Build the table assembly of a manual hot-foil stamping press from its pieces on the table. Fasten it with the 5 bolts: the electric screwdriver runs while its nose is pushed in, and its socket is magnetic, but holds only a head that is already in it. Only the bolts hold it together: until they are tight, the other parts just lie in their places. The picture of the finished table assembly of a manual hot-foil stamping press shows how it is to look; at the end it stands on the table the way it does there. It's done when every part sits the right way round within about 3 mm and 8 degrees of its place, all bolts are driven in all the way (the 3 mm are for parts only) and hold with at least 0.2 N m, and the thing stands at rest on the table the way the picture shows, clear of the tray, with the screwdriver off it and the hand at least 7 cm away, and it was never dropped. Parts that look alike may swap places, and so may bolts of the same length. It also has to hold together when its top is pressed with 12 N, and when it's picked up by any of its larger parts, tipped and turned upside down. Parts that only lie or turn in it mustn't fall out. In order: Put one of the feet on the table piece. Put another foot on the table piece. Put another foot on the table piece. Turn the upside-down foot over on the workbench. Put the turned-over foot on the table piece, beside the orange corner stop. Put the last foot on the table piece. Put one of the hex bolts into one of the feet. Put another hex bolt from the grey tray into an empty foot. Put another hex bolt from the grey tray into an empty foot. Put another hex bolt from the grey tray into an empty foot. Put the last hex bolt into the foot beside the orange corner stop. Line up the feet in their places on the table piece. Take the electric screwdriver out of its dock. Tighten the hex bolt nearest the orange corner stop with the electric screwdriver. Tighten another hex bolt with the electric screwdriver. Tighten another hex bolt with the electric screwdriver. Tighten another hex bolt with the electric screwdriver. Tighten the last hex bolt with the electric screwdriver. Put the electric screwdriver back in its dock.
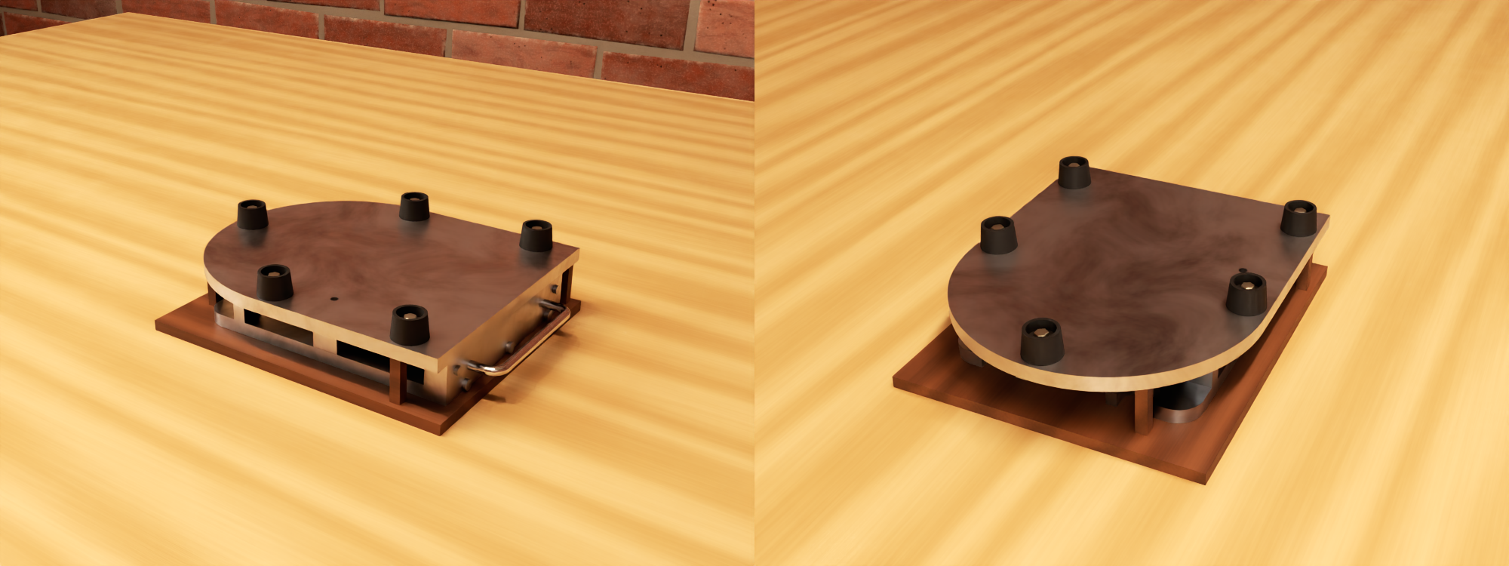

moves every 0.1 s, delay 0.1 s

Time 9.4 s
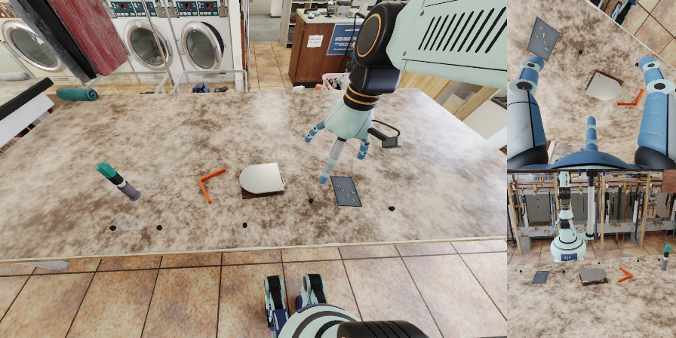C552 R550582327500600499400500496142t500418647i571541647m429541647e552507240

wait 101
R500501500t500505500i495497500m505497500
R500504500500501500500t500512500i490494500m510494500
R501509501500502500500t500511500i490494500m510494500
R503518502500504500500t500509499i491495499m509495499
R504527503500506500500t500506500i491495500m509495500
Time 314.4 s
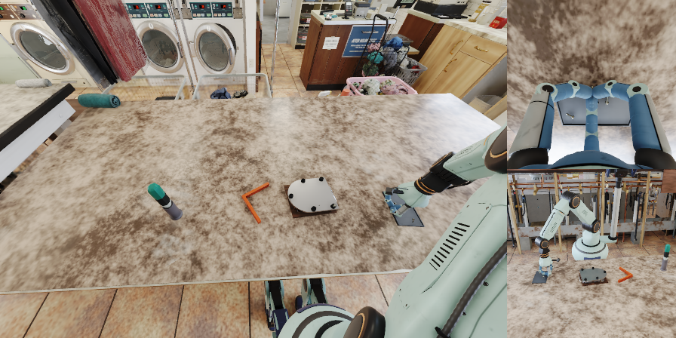C551 R638655327494600499556504583001t500493632i508506632m493504633e592534287

hold
R501500500i499500500m501500500
Rt500499500i501501500m499501500
Rt500498500m498501500
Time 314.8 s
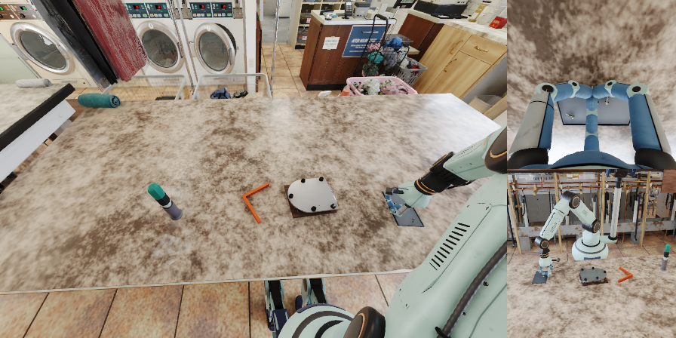C551 R638655327494600499556504583001t500492632i507506632m493505633e592534287

Rt500494500i504502500m495503500
hold
hold
Rt500499501i502500501m498500500
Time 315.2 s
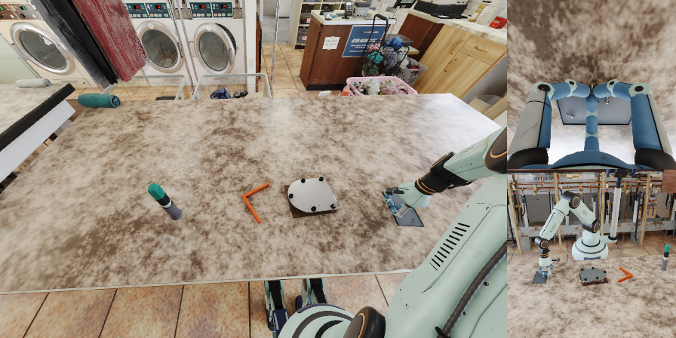C551 R638655327494600499556504583010t500487632i511507632m489507633e592534287

hold
R500501500
hold
R500502500
R500502500
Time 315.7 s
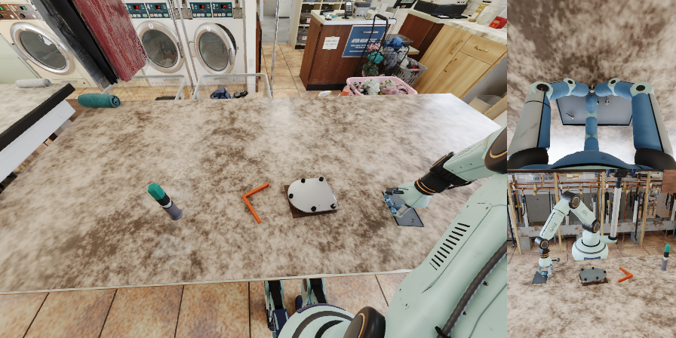C551 R638656327494600499556504583012t500486633i512507633m488507633e592534287

R500502500
hold
hold
hold
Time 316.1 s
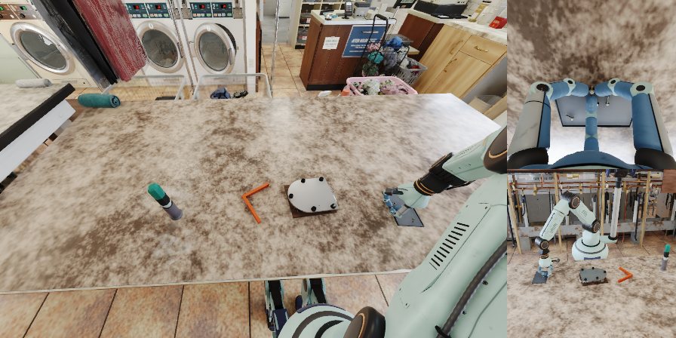C551 R638656327494600499556504583012t500486633i512507633m488507633e593534288

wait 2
Rt500505500i496497500m505498500
Ri495497500
Rt500505500m505497500
Rt500505500i495497500m505497500
Rt500501499i498499499m501499499
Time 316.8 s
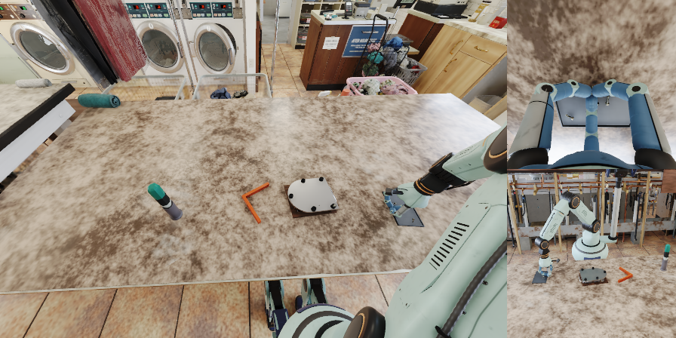C551 R638656327494600499556504583002t500492633i508505634m492505634e592534288

Rt500502497i496498496m504498496
hold
hold
Rt500502499i497499498
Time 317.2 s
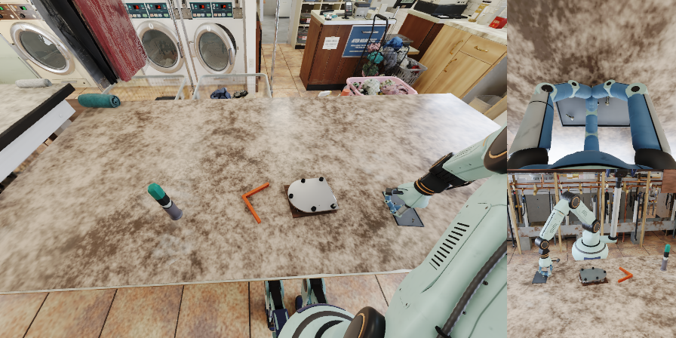C551 R638656327494600499556504583000t500492632i507504632m493504632e592534288

hold
hold
Rm502498498
hold
hold
hold
hold
Ri498498499
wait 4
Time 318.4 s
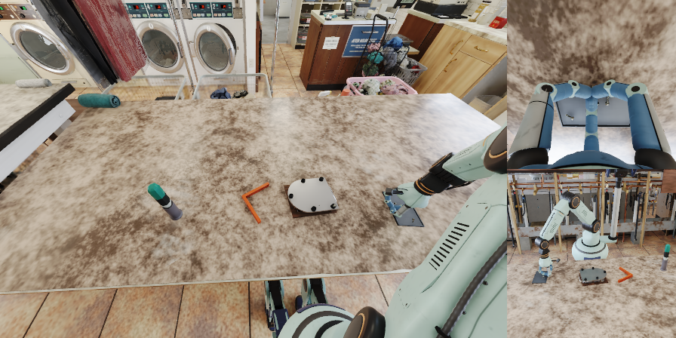C551 R638656327494600499556504583000t500492632i507504632m493504632e593534288

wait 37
R500497500
R500493500
R497486501
R493480502
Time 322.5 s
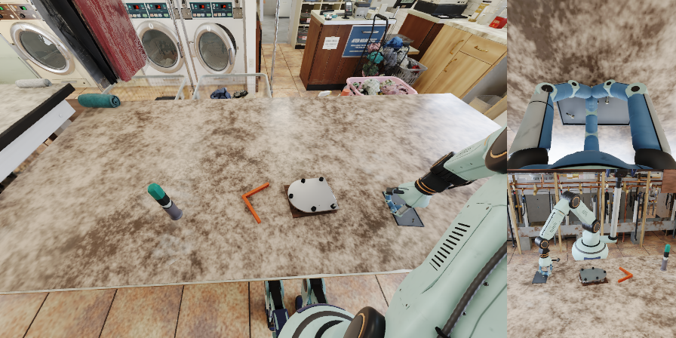C551 R638654327494600499556504583000t500492632i507504632m493504632e591532286

R486476505
R480473507500498500500
R474478511500494500500
R470487515500491500500
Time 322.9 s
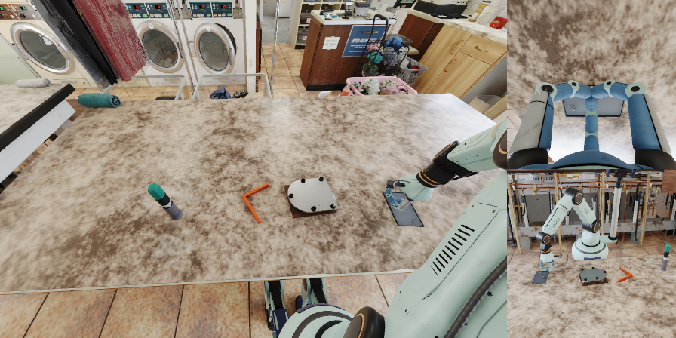C551 R631644330495600500554503584000t500492632i507504632m493504632e583526284

R465496519500488499500
R459500522501486499500
R456500522501485500500
R456500521500484500500
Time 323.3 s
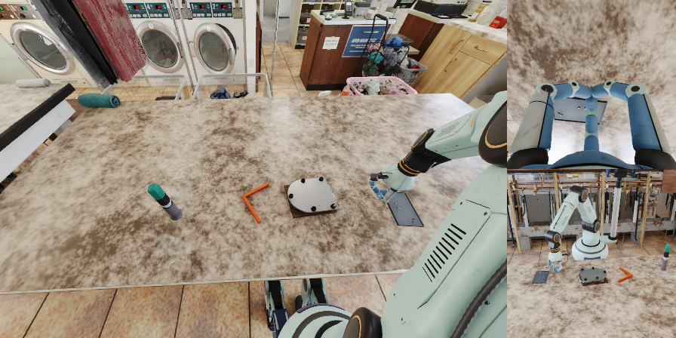C551 R615642338496600499537502593000t500492632i507504632m493504632e575524285

R456500521500484499500
R457500520501485499500
R457499520501485500500
R458499519500485500500
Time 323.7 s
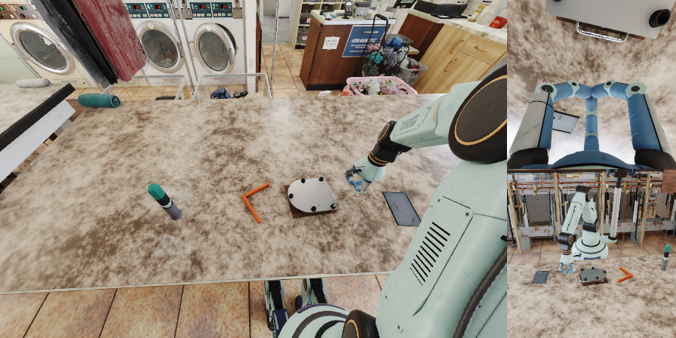C551 R596642347498600499515501599000t500492632i507504632m493504632e567524287

R460500519500485500500
R464501517501486499500
R471501514501489500500
R477501510500492500500
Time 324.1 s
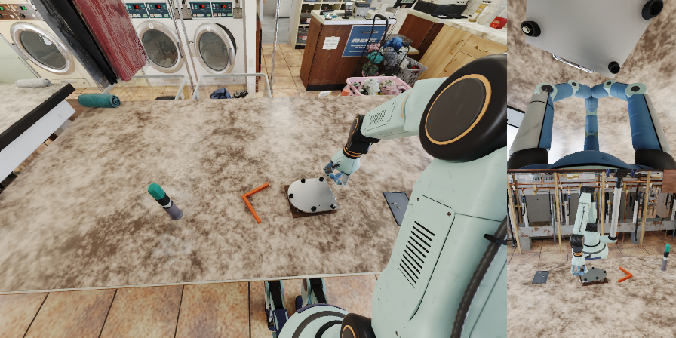C551 R580642355500600499493501600000t500492632i507504632m493504632e562525290

R484500507500495500500
R489499505500496500500
R494499503
R496500502
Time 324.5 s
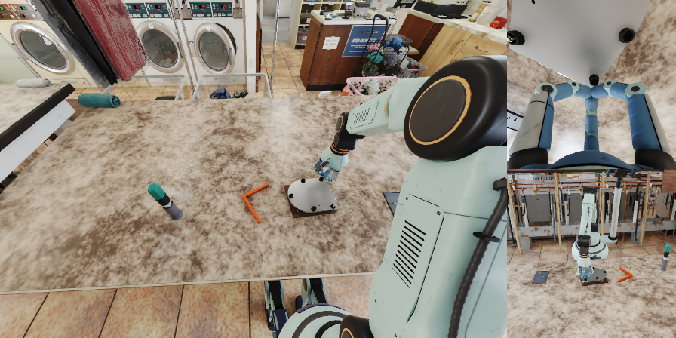C551 R574642357500600499485501599000t500492632i507504632m493504632e560526291

R498500501500499500500
R500500500
hold
hold
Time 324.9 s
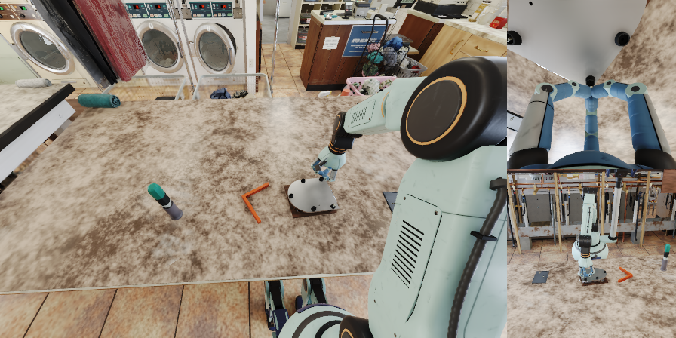C551 R573642358500600499484501599000t500492632i507504632m493504632e560526291

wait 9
R500501500
R500503500
R499505499
R499506499
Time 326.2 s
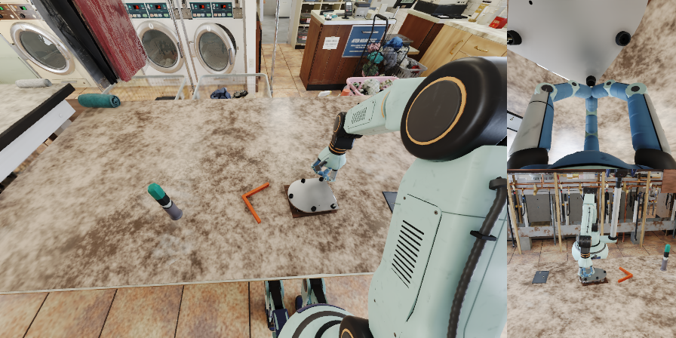C551 R573643358500600499484501599000t500492632i507504632m493504632e560526291

R500506500
R500504500
R500502500
hold
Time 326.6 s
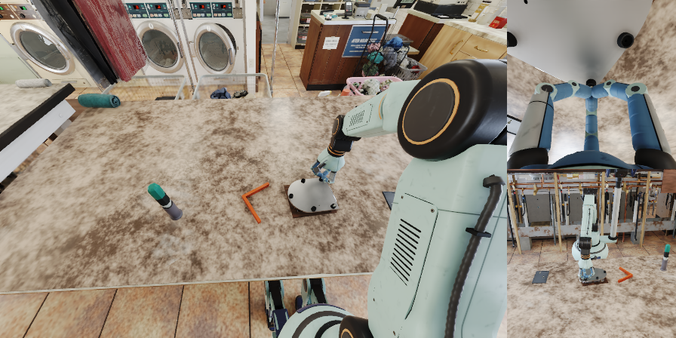C551 R573645358500600499484501599000t500492632i507504632m493504632e560527292

hold
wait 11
Ri499499500m502498499
R500501500m501498499
hold
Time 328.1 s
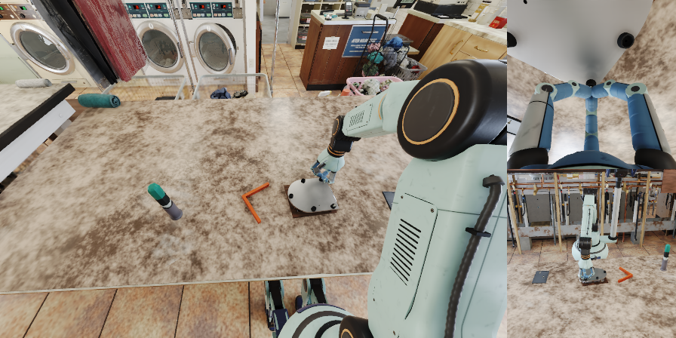C551 R573645358500600499484501599000t500492632i507504632m493504632e560527292

R500501500
R500501500
R500501500
R500500500
